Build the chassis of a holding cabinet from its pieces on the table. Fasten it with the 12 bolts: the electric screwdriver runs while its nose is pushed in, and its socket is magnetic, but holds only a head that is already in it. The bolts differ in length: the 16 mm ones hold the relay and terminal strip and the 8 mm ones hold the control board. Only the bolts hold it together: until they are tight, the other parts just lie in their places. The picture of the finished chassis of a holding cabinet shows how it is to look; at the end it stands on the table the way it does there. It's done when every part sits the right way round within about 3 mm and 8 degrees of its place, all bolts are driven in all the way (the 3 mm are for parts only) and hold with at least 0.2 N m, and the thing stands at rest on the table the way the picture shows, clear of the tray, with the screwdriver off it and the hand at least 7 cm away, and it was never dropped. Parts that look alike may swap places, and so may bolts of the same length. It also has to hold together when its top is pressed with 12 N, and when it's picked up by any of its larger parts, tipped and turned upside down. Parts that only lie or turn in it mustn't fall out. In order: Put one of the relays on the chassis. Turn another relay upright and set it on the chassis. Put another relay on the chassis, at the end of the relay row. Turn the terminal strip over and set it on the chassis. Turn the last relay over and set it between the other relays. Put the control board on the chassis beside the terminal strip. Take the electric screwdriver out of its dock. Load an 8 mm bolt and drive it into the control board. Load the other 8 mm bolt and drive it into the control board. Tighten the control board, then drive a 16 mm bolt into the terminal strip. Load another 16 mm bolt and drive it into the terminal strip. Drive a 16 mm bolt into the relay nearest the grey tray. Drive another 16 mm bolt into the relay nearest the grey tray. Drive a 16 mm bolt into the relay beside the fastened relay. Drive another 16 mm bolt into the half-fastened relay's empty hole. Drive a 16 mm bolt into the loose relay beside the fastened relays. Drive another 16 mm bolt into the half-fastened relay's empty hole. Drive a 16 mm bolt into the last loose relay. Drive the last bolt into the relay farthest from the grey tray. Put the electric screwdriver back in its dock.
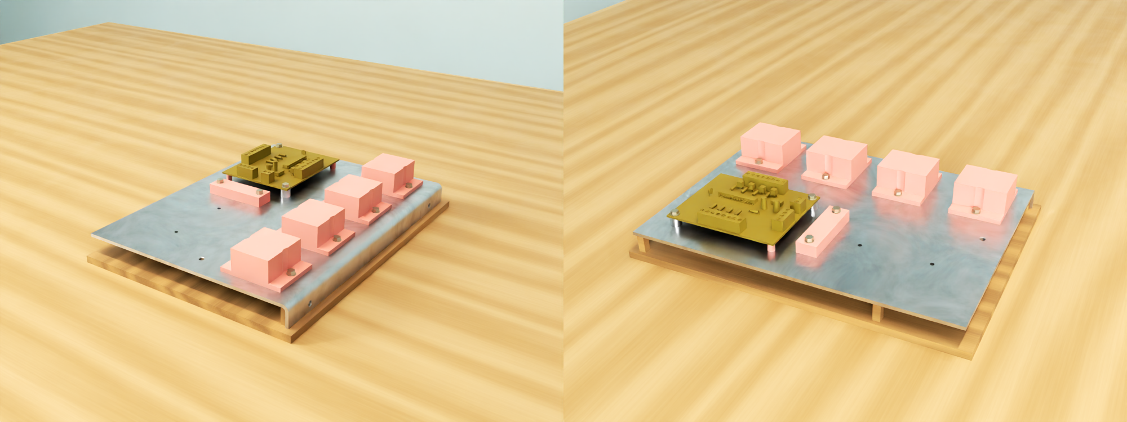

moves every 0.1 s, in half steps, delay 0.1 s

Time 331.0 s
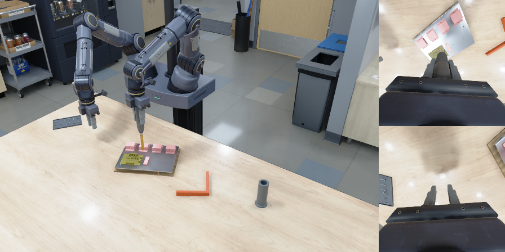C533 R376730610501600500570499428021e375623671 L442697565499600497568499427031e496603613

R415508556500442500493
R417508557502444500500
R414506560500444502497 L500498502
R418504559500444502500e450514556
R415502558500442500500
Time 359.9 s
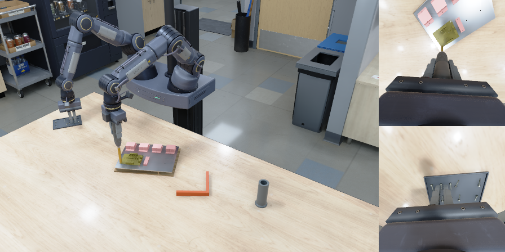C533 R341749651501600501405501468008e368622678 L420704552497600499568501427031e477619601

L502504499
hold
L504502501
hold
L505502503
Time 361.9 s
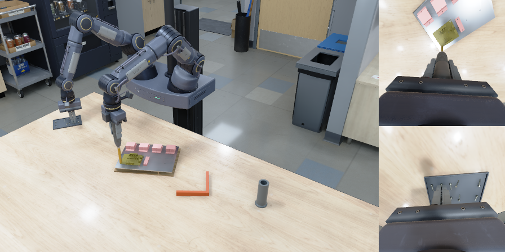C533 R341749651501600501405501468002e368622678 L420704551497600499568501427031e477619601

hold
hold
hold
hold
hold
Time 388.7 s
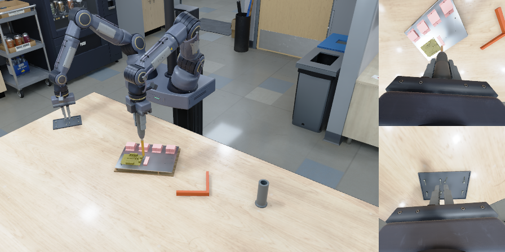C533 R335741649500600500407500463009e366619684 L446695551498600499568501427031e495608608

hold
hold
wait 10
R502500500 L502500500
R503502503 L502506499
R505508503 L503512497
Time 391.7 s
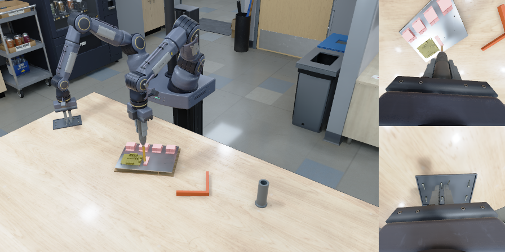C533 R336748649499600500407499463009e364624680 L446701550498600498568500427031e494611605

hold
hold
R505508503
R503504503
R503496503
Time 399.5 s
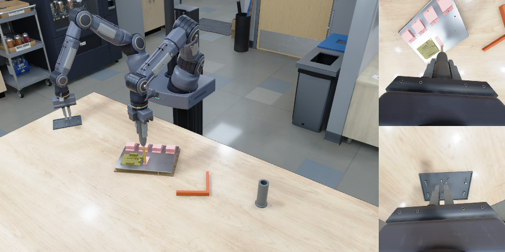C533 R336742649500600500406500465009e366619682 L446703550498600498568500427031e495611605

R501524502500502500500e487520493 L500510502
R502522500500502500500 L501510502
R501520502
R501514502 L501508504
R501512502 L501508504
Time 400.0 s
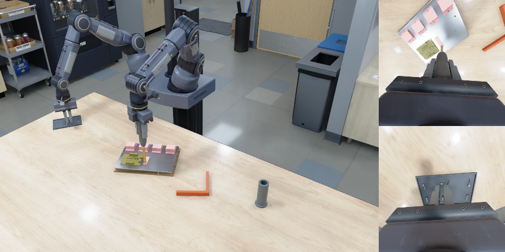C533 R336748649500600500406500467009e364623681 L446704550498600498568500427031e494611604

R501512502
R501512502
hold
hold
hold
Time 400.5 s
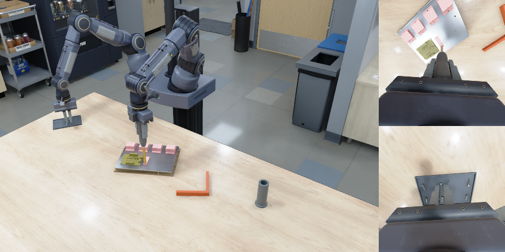C533 R335748649500600499406499467009e364624681 L446704550498600498568500427031e494611604

hold
R505508503
R505504503
R505494503
R503482503
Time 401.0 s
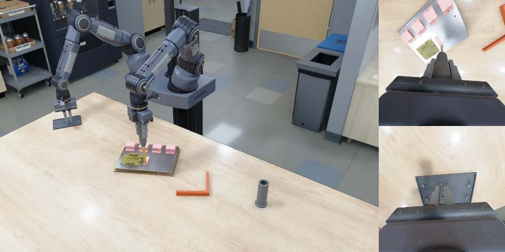C533 R336748649500600500406500467009e364623681 L446704550498600498568500427031e494611604

R501472502 L501506504
R503468503
R501474502
R500484500
R500492500
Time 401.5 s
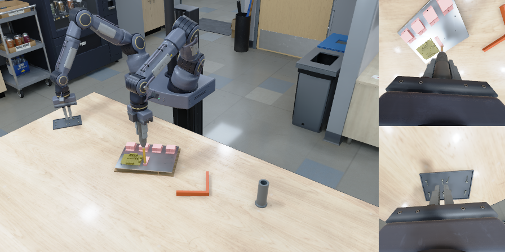C533 R336741650500600500406500467009e366619683 L446704550498600498568500427031e494611604

hold
hold
hold
hold
hold
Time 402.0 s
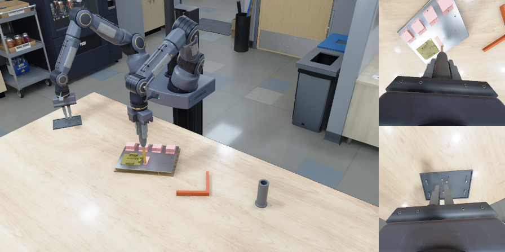C533 R336741649501600500406501467009e367619683 L446704550498600498568500427031e494611604

hold
hold
hold
hold
hold
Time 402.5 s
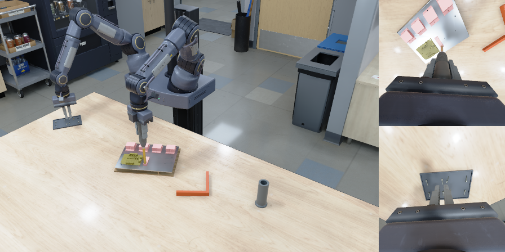C533 R336741649501600500406501467009e367619683 L446704550498600498568500427031e494611604

hold
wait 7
R500500502500498500500 L501506502
R500504502500496500500
R500512502500494500500 L503506503
R498520500500492500500
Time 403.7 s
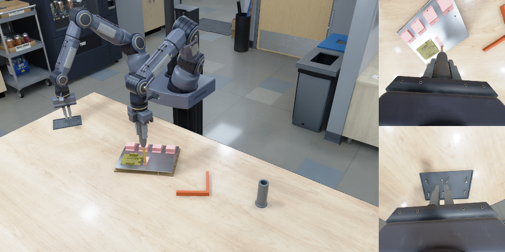C533 R336742650501600500406501465009e366619683 L446704550498600498568500427031e494611604

R498524500
R498524501500498502500 L501508502
R500520502
R501516502
R502510500
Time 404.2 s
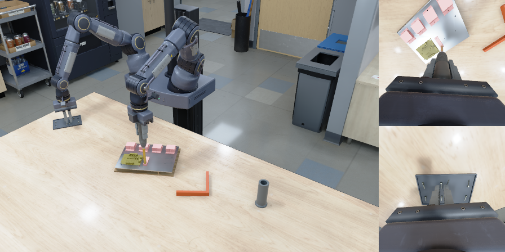C533 R335748649500600500408500462009e364623681 L446705550498600498568500427031e494611604

R502512500 L503506503
hold
hold
hold
hold
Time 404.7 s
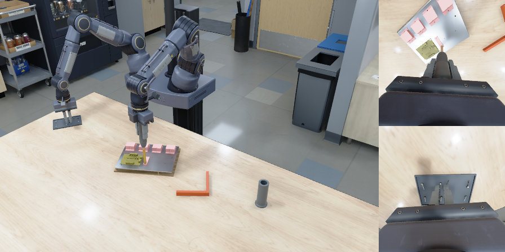C533 R335748649499600500408499462009e364624680 L446705550497600498568500427031e494611604

L503506505
hold
hold
hold
hold
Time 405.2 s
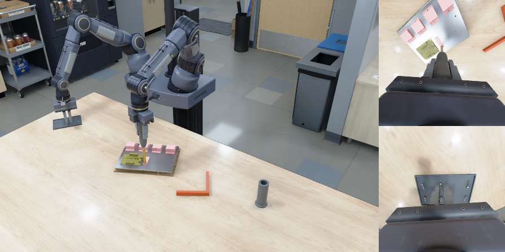C533 R335748649499600500408499462009e364624680 L446705550497600498569500427031e494611604

L501506502
hold
L501508502
hold
hold
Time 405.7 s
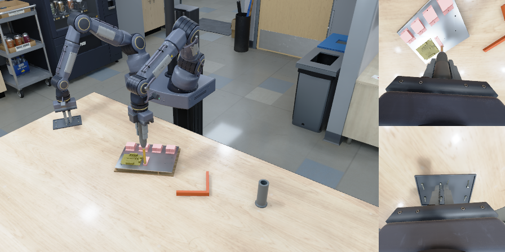C533 R335748649499600500408499462009e364624680 L446705550497600498568500427031e494611604

hold
L501508504
hold
L503508503
L503508503
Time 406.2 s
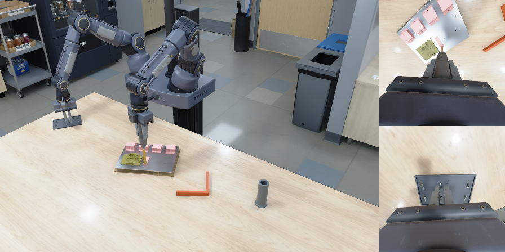C533 R335748649499600500408499462009e364624680 L446705550498600498568500427031e494611604

hold
hold
hold
hold
hold
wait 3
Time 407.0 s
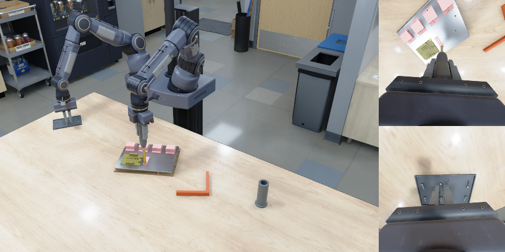C533 R335748649499600500408499462009e364624680 L446705550497600498568500427031e494612604

hold
R503506503
R503500503
R503490503
R501480504
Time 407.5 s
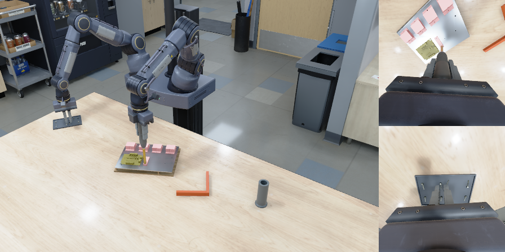C533 R335748649499600500408499462009e364623681 L446705550498600498568500427031e494612604

R501472502
R501470502
R501478502
R500486502
hold
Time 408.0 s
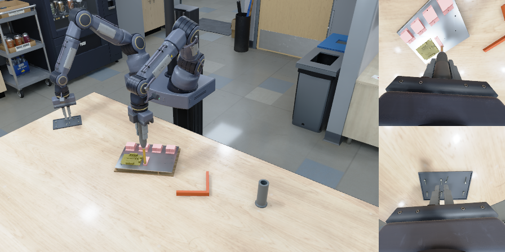C533 R335742649500600500408500462009e366619683 L446705550498600498568500427031e494611604

hold
R502498500
hold
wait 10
R500500500
R502504500 L501502502502496500500
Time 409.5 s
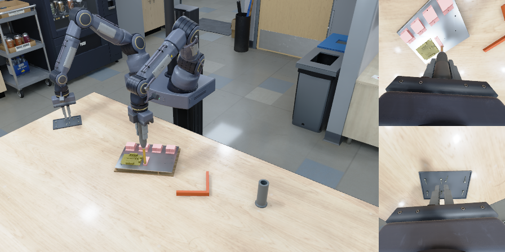C533 R335741649500600500408500462009e366619683 L446705550498600498568500427031e494611604

R504510501 L501498502502492500500
R504518501 L501496502500492500500
R502522500 L501496502500496500500
R501524502 L501494502
R501522502 L501490502
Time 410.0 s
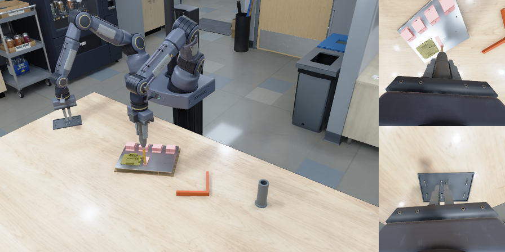C533 R335745649500600500408500462009e365621682 L446704550498600498571500430031e494611604

R500518502 L501488502
R500512500 L501488502
R502512500500500498500 L500492502
hold
hold
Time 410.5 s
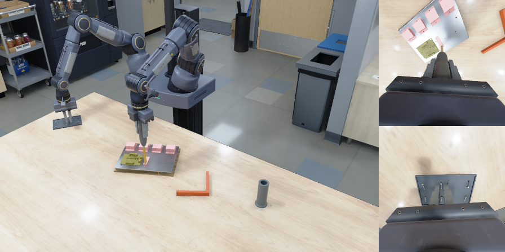C533 R335748649500600500408500462009e364624680 L447703550498600499571501430031e494610605

hold
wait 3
R503508503
R503504503e493506503
R503494503
R503484505
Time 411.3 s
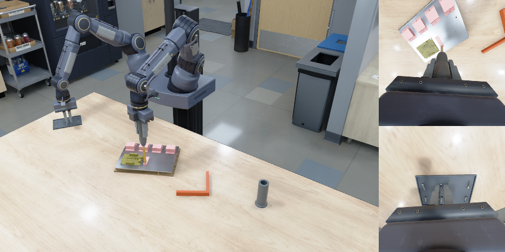C533 R336748649500600500408500462009e364624681 L446703550498600499571501430031e494611605

R503474503
R503470505
R501474504
R500482502
R498490500
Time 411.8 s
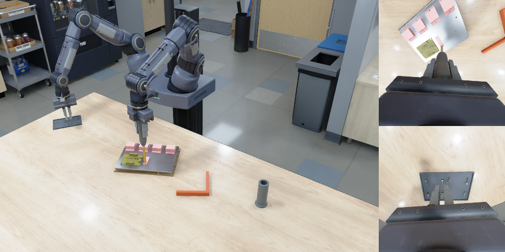C533 R336742649501600500408501462009e366619683 L446703550498600499571501430031e494610605

hold
hold
R501500502
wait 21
R500502502500498500500
R500508502500496500500
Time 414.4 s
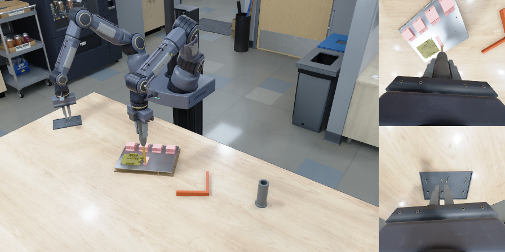C533 R336741649501600500408501462009e366619684 L446703550498600499571501430031e494611605

R500516502500496500500
R500522500
R500524500500498502500
R502522500
R501518502
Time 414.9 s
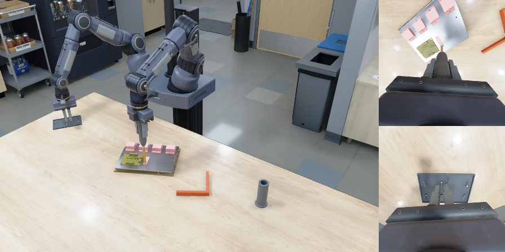C533 R335746649500600501409500459009e364622682 L446703550498600499571501430031e494611605

R501514502
R501510502
R501510502500500498500
hold
hold
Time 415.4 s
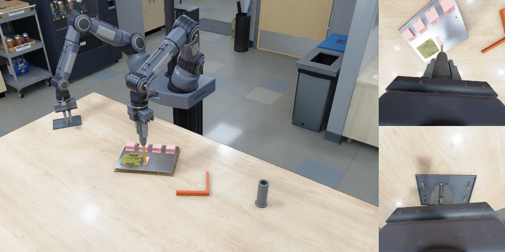C533 R335748649500600500409500459009e364624681 L446703550498600499571501430031e494611605

R503512503
hold
hold
R503508503
R503502503
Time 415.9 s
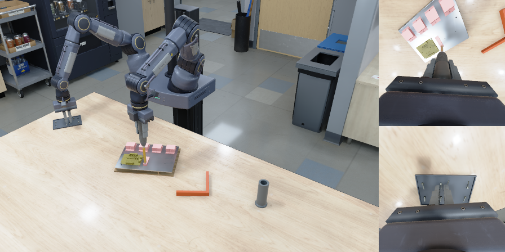C533 R335748649499600500409499459009e364624681 L447703550498600499571501430031e494611605

R503492503
R503482503
R503472503
R501470502
R500476502
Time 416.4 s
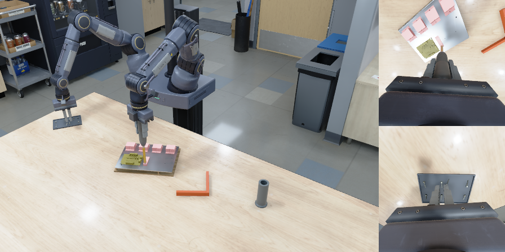C533 R336744649500600500409500459009e365621682 L446703550498600499571501430031e494611605

R500484502
R500490502
hold
hold
hold
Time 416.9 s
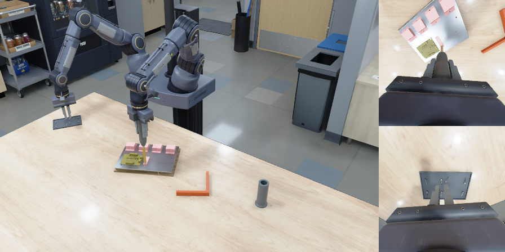C533 R335741649500600501409501459009e366619683 L446703550498600499571501430031e494610605

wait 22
R502502500500502500500
R502506500
R500514502500504500500
R499522504
R501524504500504500500
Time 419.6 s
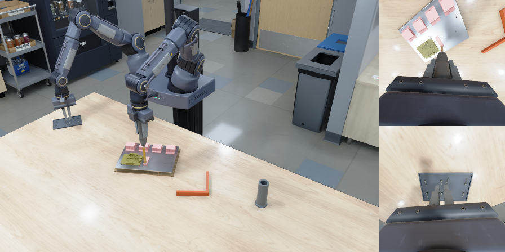C533 R335743649501600501408501461009e366620682 L446703550498600499571501430031e494611605

R501522502
R500516502
R502512500
R502510500
hold
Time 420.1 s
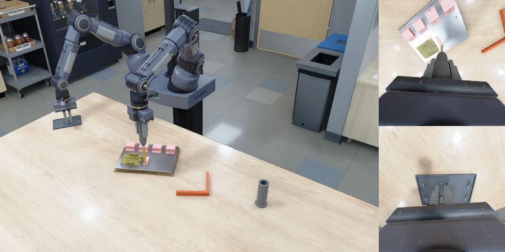C533 R335748649500600501407500462009e364624680 L446703550498600499571501430031e494610605

R501510502
hold
R501510502
hold
hold
